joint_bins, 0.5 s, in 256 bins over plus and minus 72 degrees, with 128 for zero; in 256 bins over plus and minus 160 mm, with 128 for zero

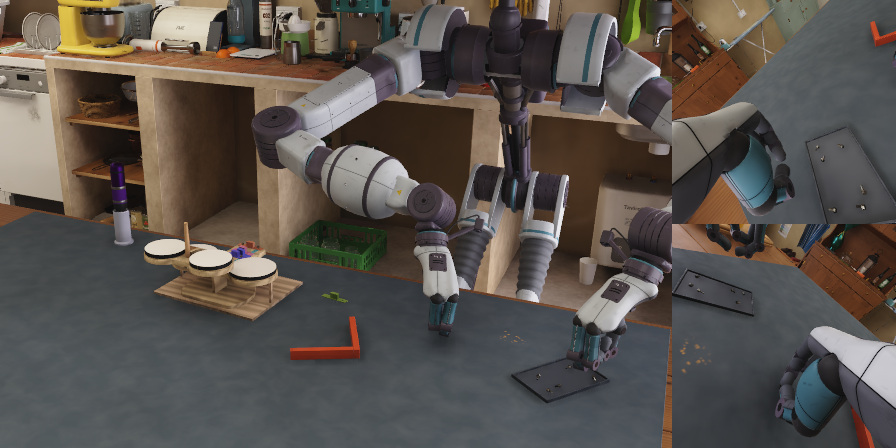R joints 97 31 -92 108 35 -65 65, 690 59 777, -1 0 -100, 92 39 0, 0, tips 24 50 133, 28 65 135, 9 55 85. L joints 72 59 -46 96 66 -56 3, 781 362 830, 0 0 -100, -91 42 0, 0, tips 24 -44 134, 27 -72 136, 9 -54 93. Torso joints 420. Base. Camera 2017 472 1547, -84 -41 -37, -44 90 0

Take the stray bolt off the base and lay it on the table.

126 127 128 126 125 129 129 0 128 128 128 128 128 128 128 128 128 128 128 128 128 128 128 128 0 128 128 128 128 128 128 128 128 128 128 128 128 128
